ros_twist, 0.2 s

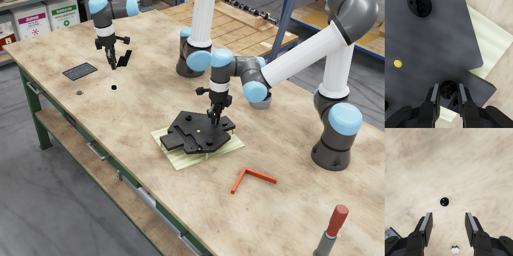R 460 -502 154, -13 5 -99, 57 82 -3, 47. L 320 24 91, 0 0 -100, -96 -29 0, 25. Camera 1241 849 1063, -53 -55 -64, -74 67 4

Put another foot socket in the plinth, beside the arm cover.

right_twist: {linear: {x: -0.002, y: -0.070, z: -0.014}, angular: {x: -0.11, y: -0.41, z: 0.04}}
right_gripper: {position: 0.049}
left_twist: {linear: {x: 0.000, y: 0.000, z: 0.000}, angular: {x: 0.00, y: 0.00, z: 0.00}}
left_gripper: {position: 0.000}
